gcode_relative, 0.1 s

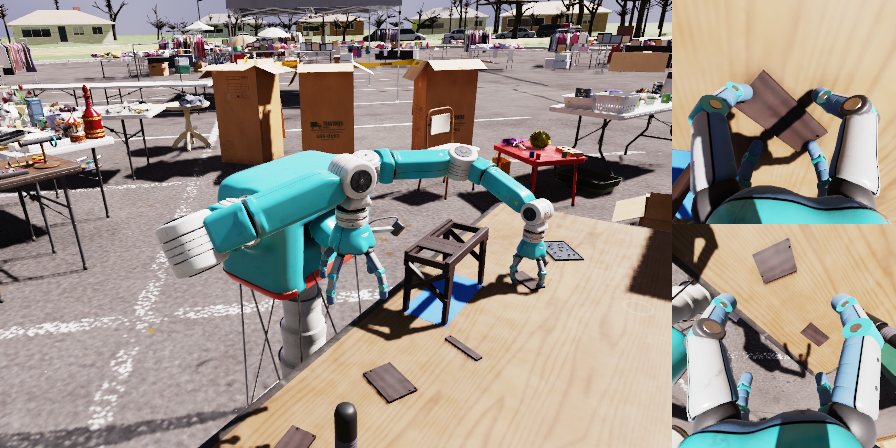R 384 -288 278, -1 0 -100, 0 -100 0, 124, tips 0 -69 123, 69 0 123, 0 69 123, -69 0 123. L 554 422 17, 0 0 -100, 59 81 0, 80, tips 0 47 123, 51 0 123, 0 -46 123, -50 0 123. Base. Camera 825 -938 722, -55 75 -38, 81 58 -2

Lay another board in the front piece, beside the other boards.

T1 G91 G1 X0.0 Y0.0 Z0.0 A0.0 B0.0 C0.0 S123.7
T2 G91 G1 X0.2 Y0.6 Z4.1 A0.0 B0.0 C0.0 S80.6
T2 M100 (ring) 1.8 0.0 0.0
